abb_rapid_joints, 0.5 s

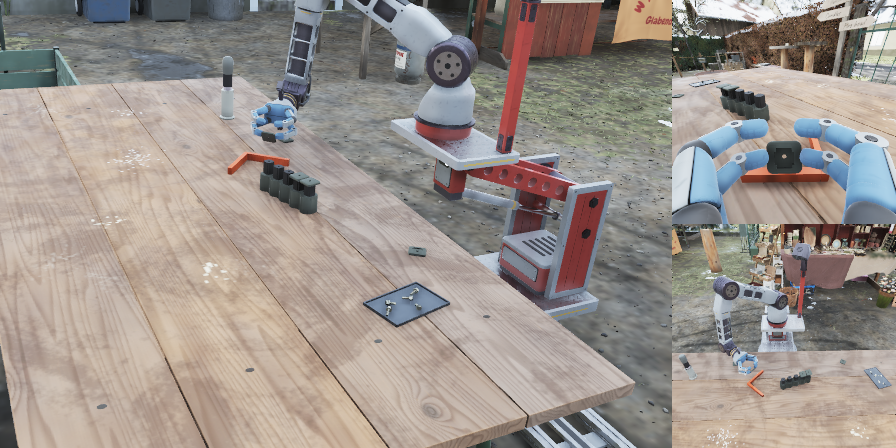R joints 47 56 116 83 81 -83, 771 -149 851, 64 75 -18, 76 -65 0, 24, tips 18 -23 129, 18 18 129, -18 24 130, -18 -25 130. Torso joints 380. Base. Camera 1541 1689 1544, -43 -79 -44, -89 45 7
MoveAbsJ [46.6,56.1,116.4,82.6,80.7,-82.6], vmax, fine, tool0;
g_MoveTo 24.4;
Set_thumb [18.4,-22.5,129.1];
Set_index [18.4,17.8,128.8];
Set_middle [-18.4,24.4,130.0];
Set_ring [-18.4,-24.8,130.3];
Set_torso [380.1];
Set_base [0.0,0.0,0.0];

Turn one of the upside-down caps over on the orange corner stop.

MoveAbsJ [46.3,62.7,113.3,83.5,80.3,-86.1], vmax, fine, tool0;
Set_index [18.4,17.7,128.9];
Set_middle [-18.4,20.5,128.8];
Set_ring [-18.4,-20.4,129.1];
Set_base [0.0,-0.2,0.0];
